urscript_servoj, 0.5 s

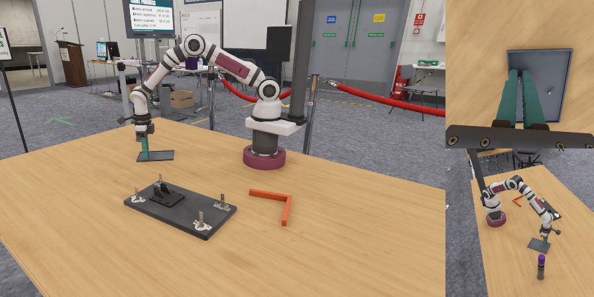R joints 54 54 82 -14 51 164, 285 -384 779, 0 0 -100, -78 -62 0, 7. Camera 907 503 1232, -73 -57 -38, -62 79 0
servoj([0.9338, 0.9438, 1.4244, -0.2365, 0.8953, 2.8703])
rq_move(232)

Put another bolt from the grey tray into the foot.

servoj([0.9421, 0.9455, 1.4208, -0.2374, 0.8978, 2.8600])
rq_move(200)
